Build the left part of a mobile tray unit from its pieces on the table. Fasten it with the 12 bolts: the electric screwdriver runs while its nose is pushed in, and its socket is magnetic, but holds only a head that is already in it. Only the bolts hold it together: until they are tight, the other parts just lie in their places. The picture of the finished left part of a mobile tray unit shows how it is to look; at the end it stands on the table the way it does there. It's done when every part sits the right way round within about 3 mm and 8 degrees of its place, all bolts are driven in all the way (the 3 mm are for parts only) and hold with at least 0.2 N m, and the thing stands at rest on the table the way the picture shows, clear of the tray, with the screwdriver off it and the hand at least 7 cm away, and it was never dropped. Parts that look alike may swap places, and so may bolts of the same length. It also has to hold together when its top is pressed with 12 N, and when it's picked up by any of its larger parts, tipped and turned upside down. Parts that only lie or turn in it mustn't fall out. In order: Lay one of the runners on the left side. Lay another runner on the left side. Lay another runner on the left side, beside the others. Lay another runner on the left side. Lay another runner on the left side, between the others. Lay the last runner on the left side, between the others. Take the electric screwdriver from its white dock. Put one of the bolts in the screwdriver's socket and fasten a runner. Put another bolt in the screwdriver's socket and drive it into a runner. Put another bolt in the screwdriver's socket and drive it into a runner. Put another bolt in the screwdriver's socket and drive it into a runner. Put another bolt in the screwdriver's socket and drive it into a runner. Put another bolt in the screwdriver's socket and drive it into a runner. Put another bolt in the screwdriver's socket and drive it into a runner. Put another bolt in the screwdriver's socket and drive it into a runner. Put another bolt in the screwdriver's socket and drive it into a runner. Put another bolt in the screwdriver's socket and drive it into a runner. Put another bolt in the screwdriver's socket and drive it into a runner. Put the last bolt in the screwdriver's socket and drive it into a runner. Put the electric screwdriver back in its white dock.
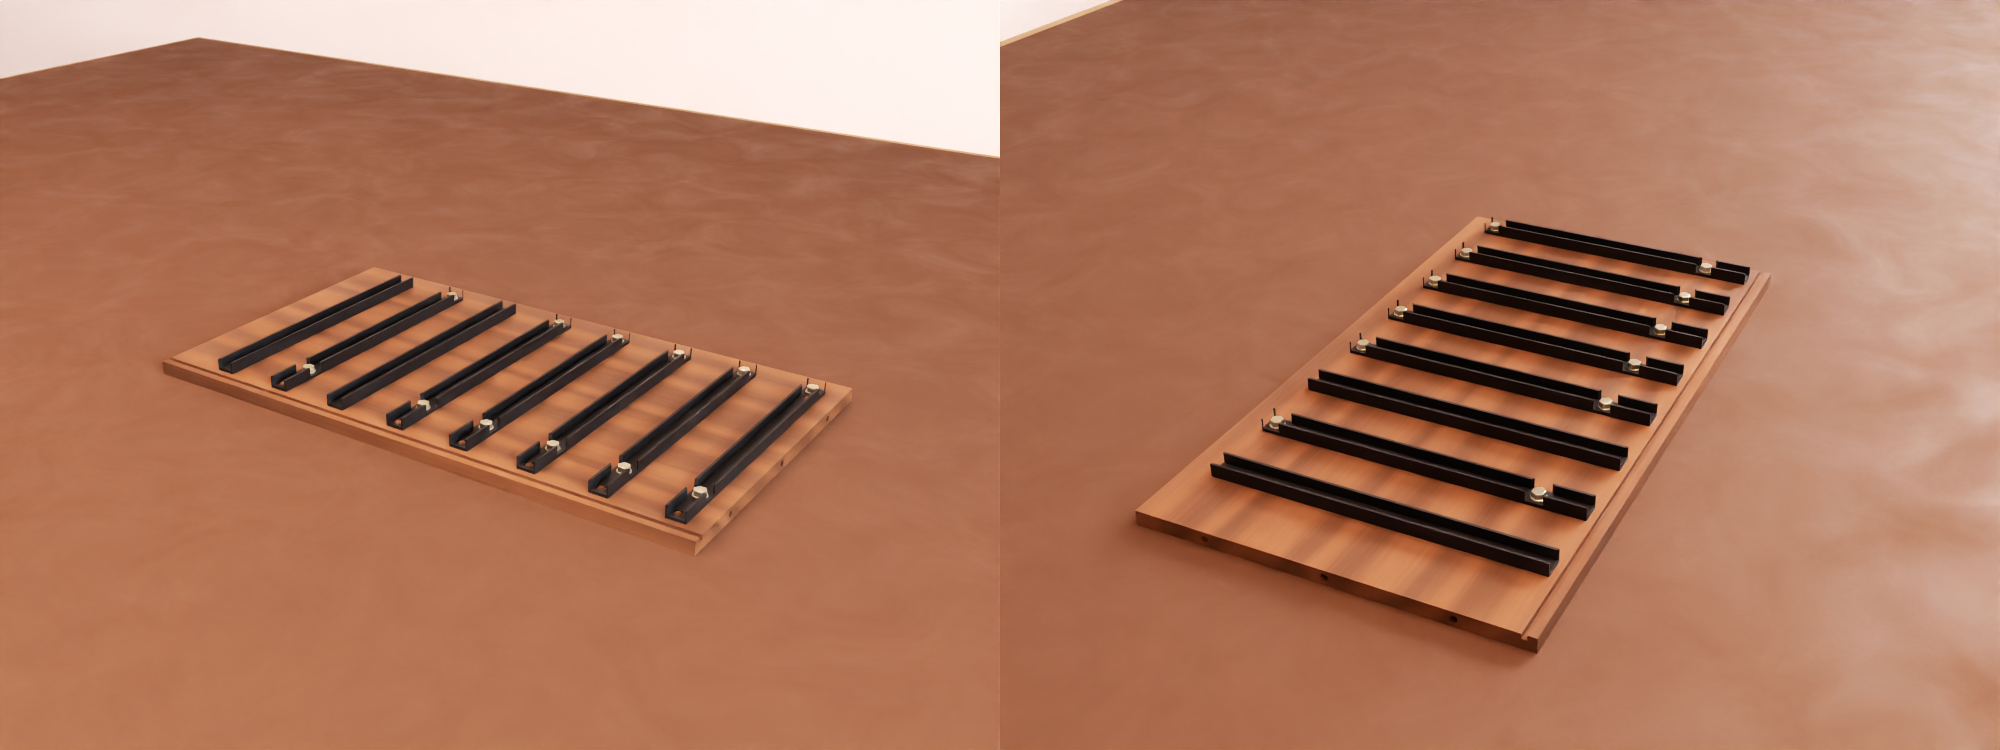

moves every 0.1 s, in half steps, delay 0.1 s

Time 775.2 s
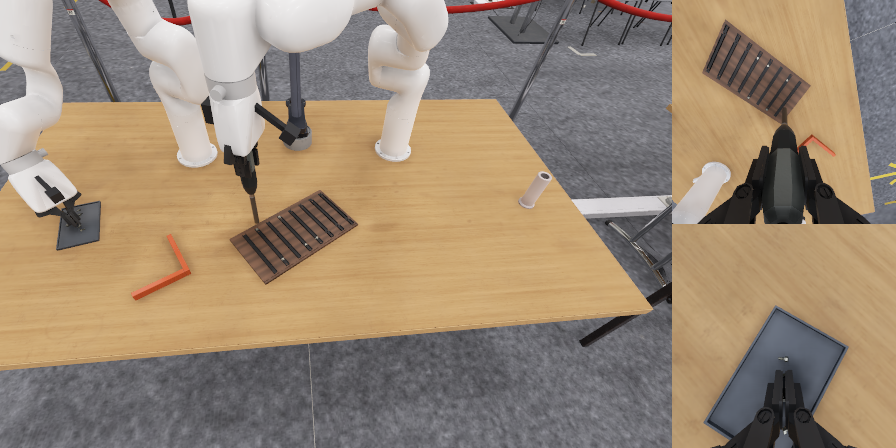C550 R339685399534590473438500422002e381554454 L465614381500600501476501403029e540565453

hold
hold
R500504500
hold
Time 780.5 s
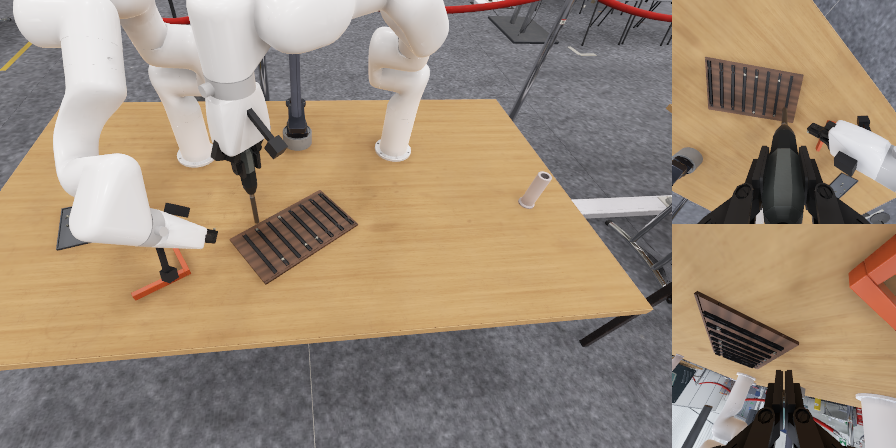C550 R441668376542575551412520543002e403564431 L465615381500600501436501423029e542566452

R576502494528516513500
R571494501523512509500
R560492509517508508500
R542492511511506505500
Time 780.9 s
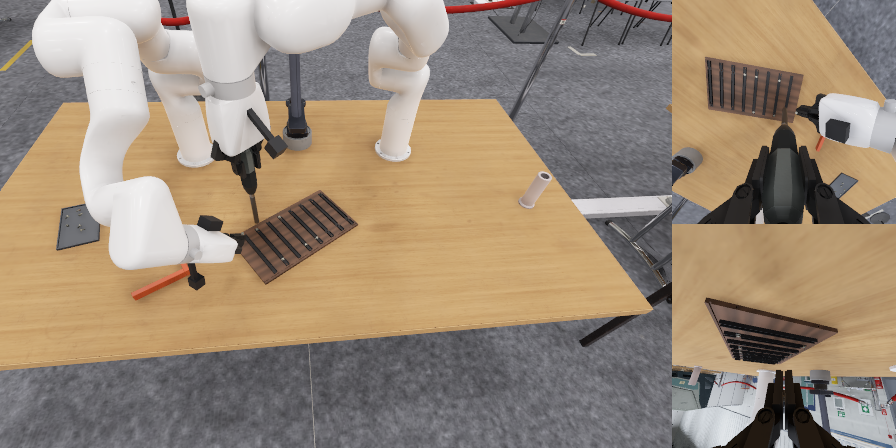C550 R456668375542568560416504554002e408570425 L465615381500600501436501423029e541566452

R524492511
R511492511
R507494507500500500500
R502498504
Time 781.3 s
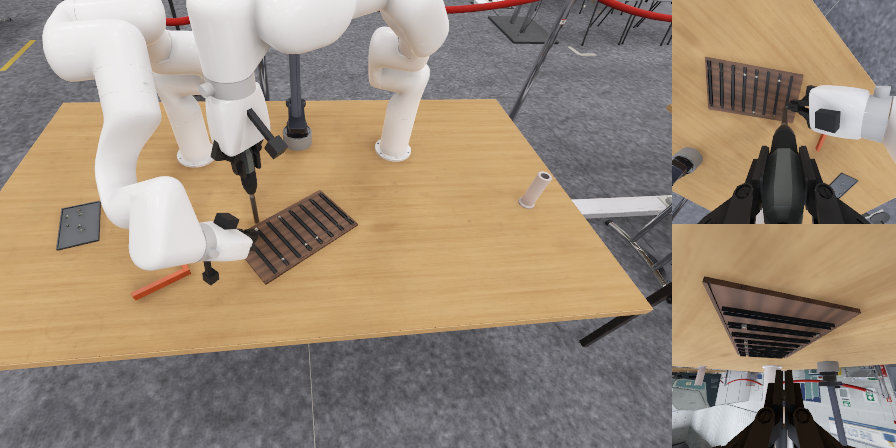C550 R461666377542566562417501556002e409570426 L465615381500600501436501423029e542566452

hold
hold
hold
hold
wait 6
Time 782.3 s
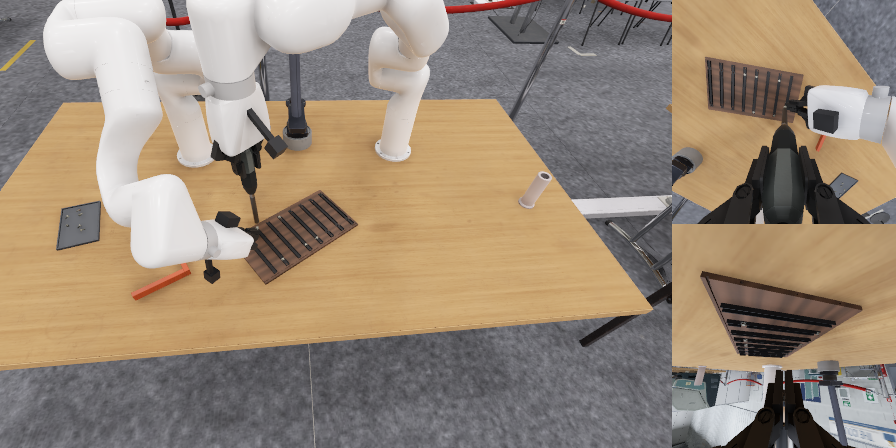C550 R461666378542566562417500556002e409569426 L465615381500600501436501423029e542566452

hold
hold
hold
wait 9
L500500500500498500500
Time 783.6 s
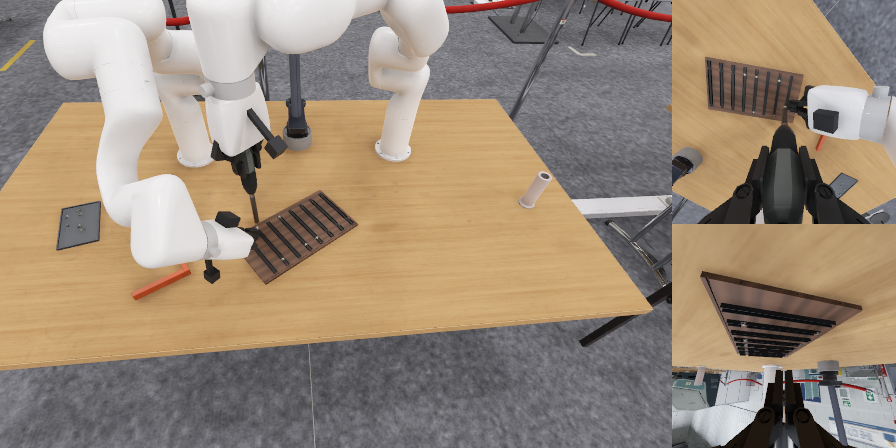C550 R461666378542566562417500556002e409569426 L465615381500600501436501423029e542566452

L498506500500492500500
L498512500500486500500
L498516500500482500500
L500514500500482500500
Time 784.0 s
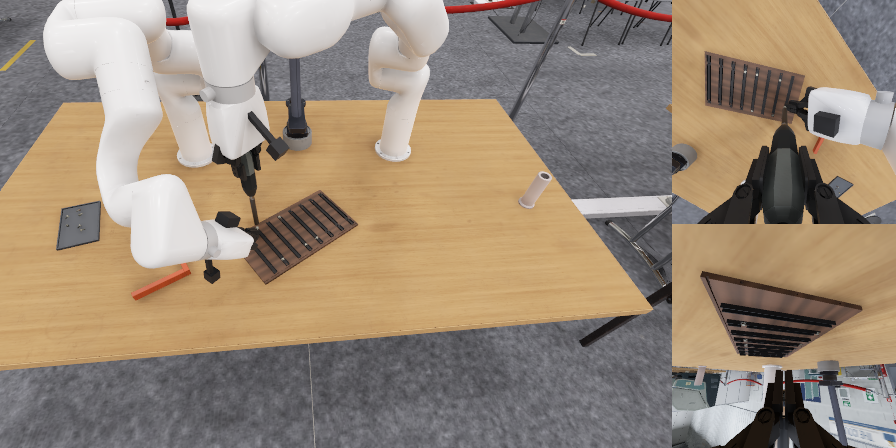C550 R461666378542566562417500556002e409569426 L464617381500600501443501418029e542566452

R500498500 L498512500
L498508500500496500500
L500504500
L500504500
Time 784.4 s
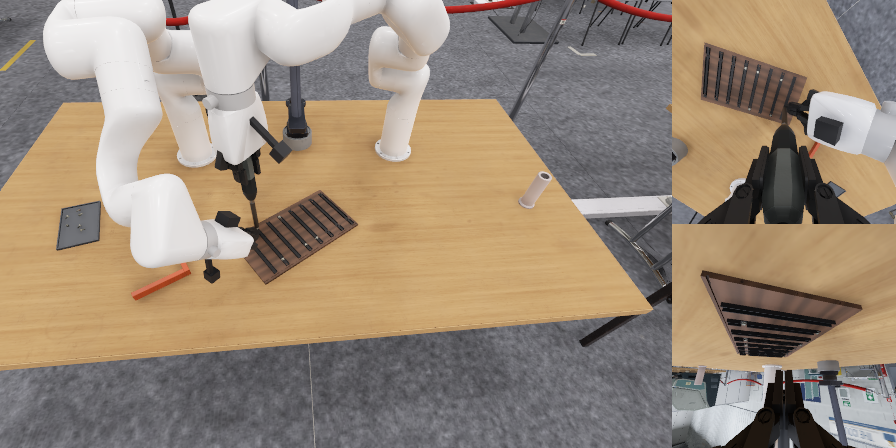C550 R461666378542566562417500556002e409569426 L464619381500600502447502415029e542566452

L500502500500494500500
L500502500500488500500
R500500500 L500502500500484500500
L500502500498484500500
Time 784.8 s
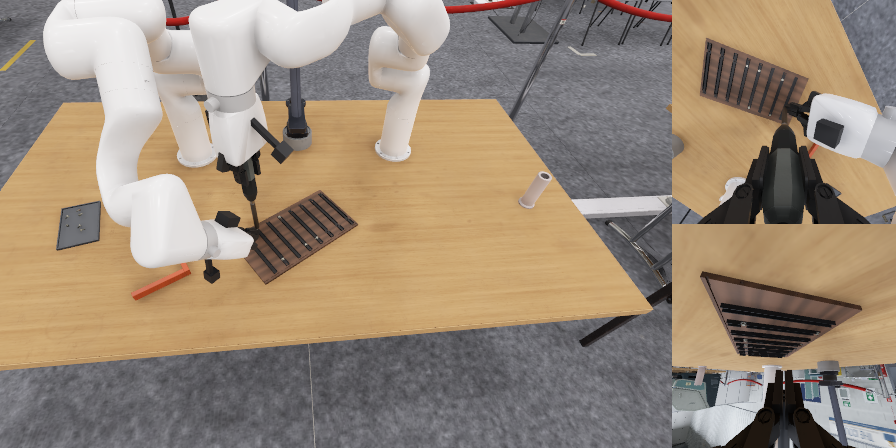C550 R461666378542566562417500556002e409569426 L464620381500600502454502411029e542566452

L500500500498484500500
L502498500500486500500
L502498498500492500500
L500498498500496500500
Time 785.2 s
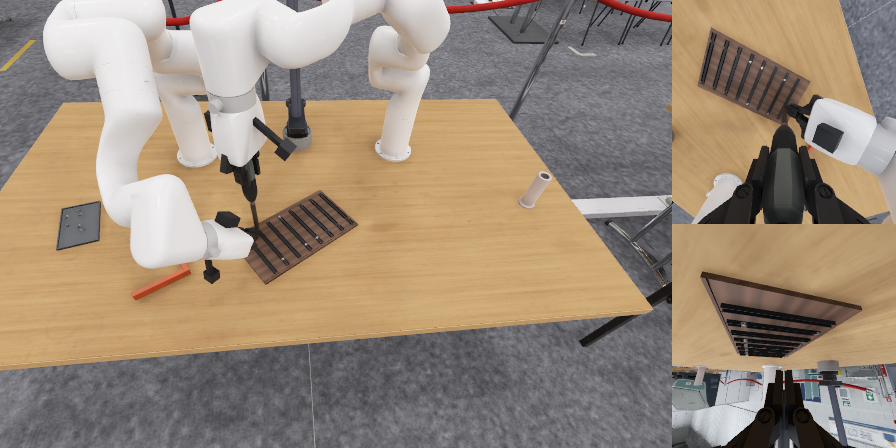C550 R461666378542566562417500556002e409569426 L464620381500600502462502407029e542565452

hold
L500500500
hold
hold
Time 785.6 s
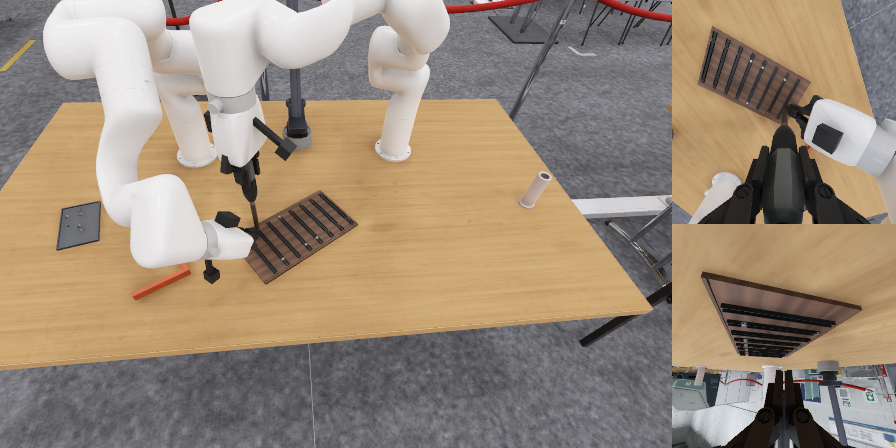C550 R461666378542566562417500556002e409569426 L464620381500600502463502407029e542565452

hold
hold
hold
hold
hold
hold
L500498500
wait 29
R500500500500500502514
R500500500500500502503
R500500500500500500500
R499500496 L502498504
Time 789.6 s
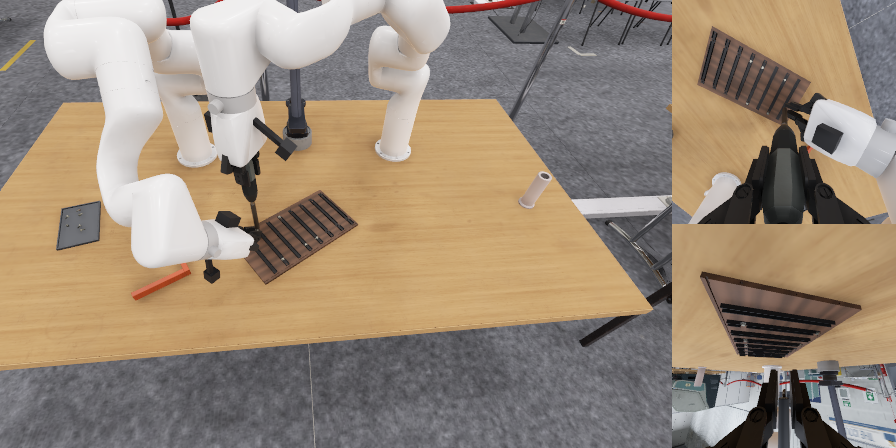C550 R461666378541567562417500556011e409569426 L464620381500600502463502407029e542565452

R499502496 L505496509
R500504502498502502500 L510496517
R505506511495506505500 L514498532
R515506526493510507500 L522500548
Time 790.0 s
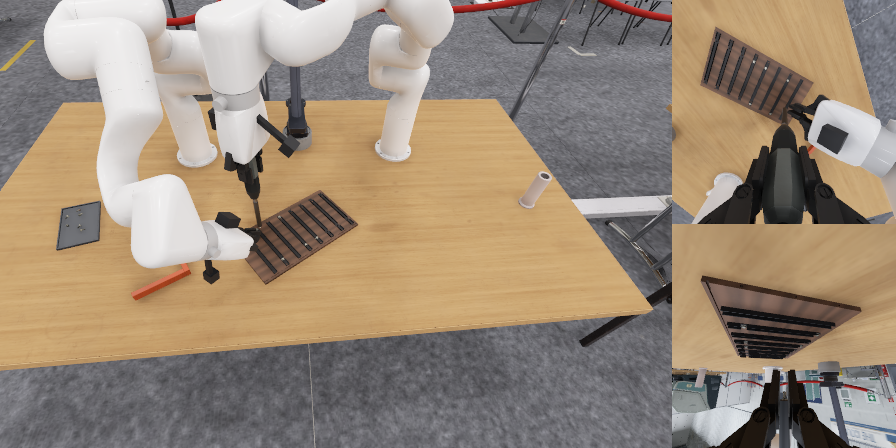C550 R462667378542568560418499557008e409568428 L466620384500600502463502407029e544562456

R528510545489514509500 L530508563
R541518565485520512500 L536520580
R546524573484522514500 L539530586
R542534579484524514500 L539536588
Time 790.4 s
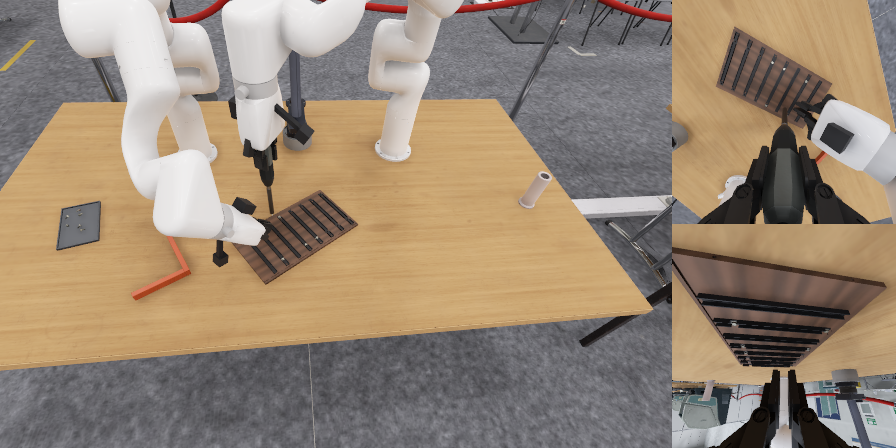C550 R469670390543576548426498567008e411560440 L473624400500600501463501407029e551553472

R535538568485520512500 L534540578
R525540553489516507500 L529542567
R516538534493510505500 L519542552500500500500
R504534516496506502500 L512538533
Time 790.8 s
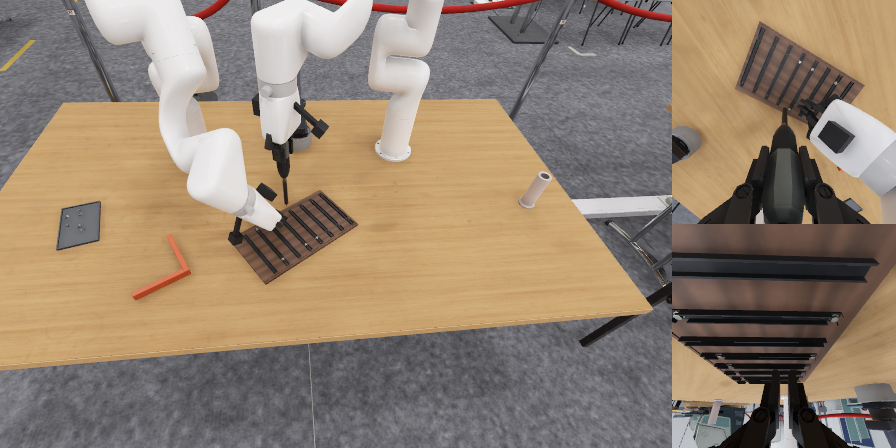C550 R475678401543582537434500576008e412556447 L479633414500600501463501407029e554549487

R501526506 L507534521
R498520502 L503528508
R500512500 L500522502
R498508500 L500514498
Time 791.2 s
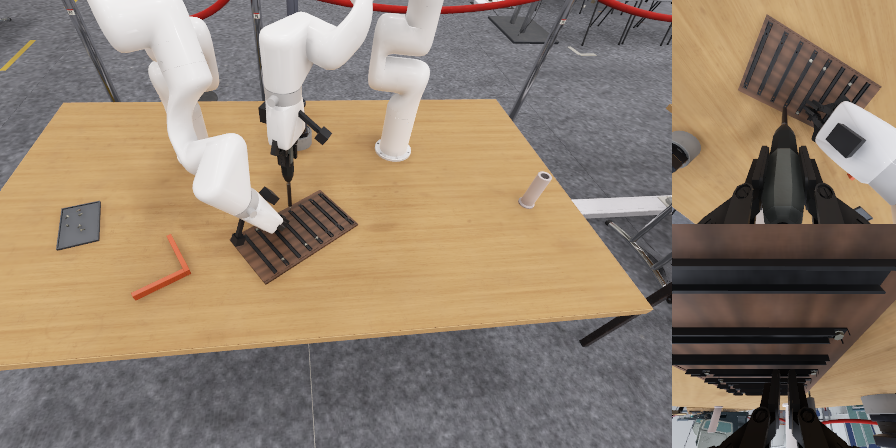C550 R475683402543583537435500576008e414557445 L480640417500600501463501407029e554549488

L500506500
L500500498
R500500498
hold
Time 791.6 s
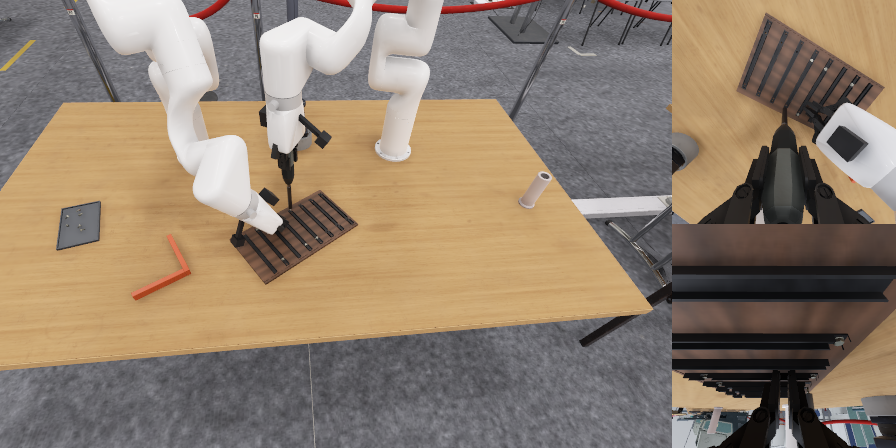C550 R475683402543583537435500576008e414557445 L480641417500600501463501407029e554549488

hold
hold
hold
hold
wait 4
